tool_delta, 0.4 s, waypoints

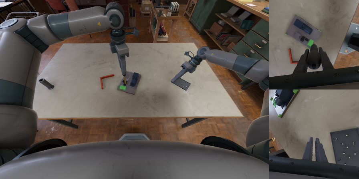R 321 573 467, -49 85 -17, 76 52 38, 9. L -72 389 415, 0 100 1, 40 0 -91, 34. Base. Head -1 56. Camera 651, 0 84 55, 100 0 0

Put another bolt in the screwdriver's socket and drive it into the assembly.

R487530483486486536501 L488498549500499500490 B500500500 E499500
